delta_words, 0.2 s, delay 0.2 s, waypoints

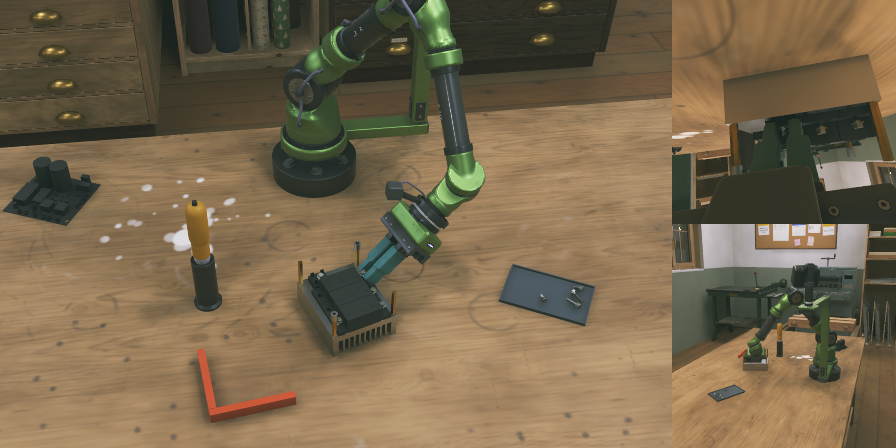R 59 1004 1019, -69 64 -33, 44 1 -90, 11. Camera 1070, 0 66 75, 100 0 0

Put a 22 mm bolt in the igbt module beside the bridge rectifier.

R down 2 tipright 1 open 5
